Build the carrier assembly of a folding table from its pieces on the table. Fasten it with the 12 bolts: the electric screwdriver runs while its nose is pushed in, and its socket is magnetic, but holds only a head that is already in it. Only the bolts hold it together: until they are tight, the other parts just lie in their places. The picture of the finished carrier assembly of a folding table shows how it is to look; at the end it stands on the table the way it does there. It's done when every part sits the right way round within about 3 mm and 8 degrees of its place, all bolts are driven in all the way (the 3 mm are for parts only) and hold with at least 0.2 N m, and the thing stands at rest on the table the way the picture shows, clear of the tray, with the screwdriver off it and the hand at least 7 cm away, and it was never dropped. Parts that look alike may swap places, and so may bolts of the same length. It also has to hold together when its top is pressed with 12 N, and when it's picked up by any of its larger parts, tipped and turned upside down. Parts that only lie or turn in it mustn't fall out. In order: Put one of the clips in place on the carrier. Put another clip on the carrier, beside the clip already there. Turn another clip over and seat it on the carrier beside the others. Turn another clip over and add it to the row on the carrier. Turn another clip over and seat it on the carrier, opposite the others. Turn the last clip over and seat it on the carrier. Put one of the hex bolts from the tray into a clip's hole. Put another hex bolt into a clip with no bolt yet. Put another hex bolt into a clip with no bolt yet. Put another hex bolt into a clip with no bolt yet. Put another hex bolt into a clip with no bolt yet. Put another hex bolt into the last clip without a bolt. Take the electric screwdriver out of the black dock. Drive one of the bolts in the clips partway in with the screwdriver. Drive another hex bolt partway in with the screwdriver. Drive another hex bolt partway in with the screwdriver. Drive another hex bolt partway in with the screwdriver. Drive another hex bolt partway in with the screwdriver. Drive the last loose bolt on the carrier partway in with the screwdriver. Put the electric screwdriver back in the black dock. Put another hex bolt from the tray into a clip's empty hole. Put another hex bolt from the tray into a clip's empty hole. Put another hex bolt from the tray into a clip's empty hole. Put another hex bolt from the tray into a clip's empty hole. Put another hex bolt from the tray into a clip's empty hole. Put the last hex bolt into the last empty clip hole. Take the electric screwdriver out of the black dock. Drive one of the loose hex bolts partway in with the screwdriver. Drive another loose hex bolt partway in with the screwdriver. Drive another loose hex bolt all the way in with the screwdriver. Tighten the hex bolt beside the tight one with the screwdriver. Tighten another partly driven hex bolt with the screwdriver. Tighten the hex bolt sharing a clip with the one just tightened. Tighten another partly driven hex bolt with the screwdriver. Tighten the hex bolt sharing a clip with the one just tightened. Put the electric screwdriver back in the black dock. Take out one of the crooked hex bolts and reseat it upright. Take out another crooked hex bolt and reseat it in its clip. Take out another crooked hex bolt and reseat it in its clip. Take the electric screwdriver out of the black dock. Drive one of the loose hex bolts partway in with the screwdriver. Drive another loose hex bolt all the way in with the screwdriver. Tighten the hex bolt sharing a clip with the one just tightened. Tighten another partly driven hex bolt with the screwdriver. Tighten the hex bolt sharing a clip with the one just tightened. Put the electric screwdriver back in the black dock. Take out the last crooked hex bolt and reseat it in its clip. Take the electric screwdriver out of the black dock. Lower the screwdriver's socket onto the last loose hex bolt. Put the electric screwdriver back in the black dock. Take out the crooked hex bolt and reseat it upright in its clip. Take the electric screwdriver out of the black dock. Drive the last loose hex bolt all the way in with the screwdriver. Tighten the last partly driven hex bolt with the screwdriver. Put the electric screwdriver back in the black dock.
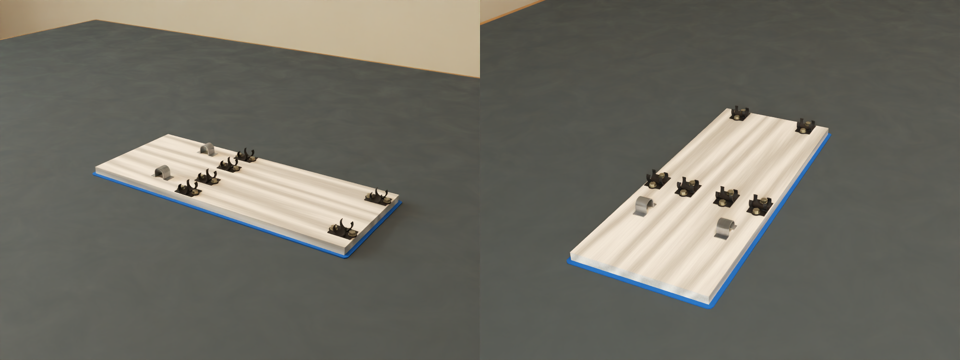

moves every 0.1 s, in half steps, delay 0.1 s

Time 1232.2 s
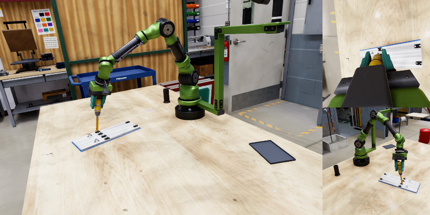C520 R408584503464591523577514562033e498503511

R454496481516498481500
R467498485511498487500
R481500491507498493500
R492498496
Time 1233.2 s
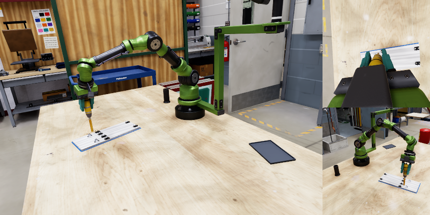C520 R400583500474591531577500564033e488513505

hold
hold
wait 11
R501500502
R502500503
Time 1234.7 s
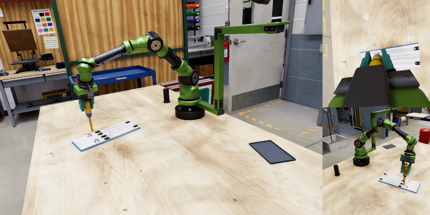C520 R400584500474591531577500564033e488513504

R504500505
hold
R501500504
R501500504
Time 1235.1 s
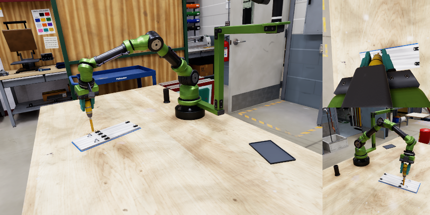C520 R401584501474591531577500564033e488512504

R504500505
R504500505
R504500505
R502500503
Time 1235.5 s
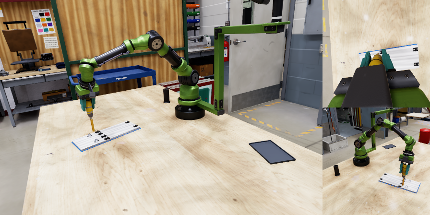C520 R401584502474591531577500564033e489512505

R502500503
R502500503
R504500505500498500500
R504500505
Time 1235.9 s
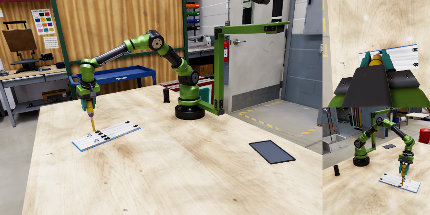C520 R402584503474591531577500564033e489511505

R502500503
R502500503
R502500503
R502502503
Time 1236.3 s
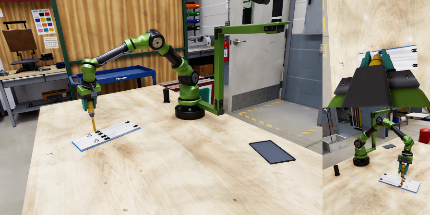C520 R402585504474591531576500565033e490510506

R501502502
R501504502
R500504500
R500504500
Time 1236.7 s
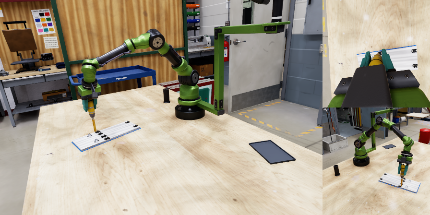C520 R403586504474591531576500564033e490511505

R500504500
R500506500
R500506500
R500508500
R500510500
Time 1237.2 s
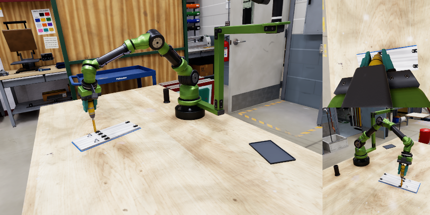C520 R403586504474591531576500565033e490511505

R500512500
hold
R502508499
R502504499
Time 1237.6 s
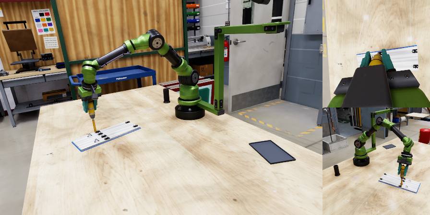C520 R403587505474591531576500565033e489511505

hold
hold
hold
hold
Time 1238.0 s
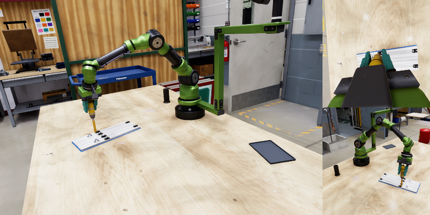C520 R403587504474592531576500565033e490511505

hold
hold
hold
hold
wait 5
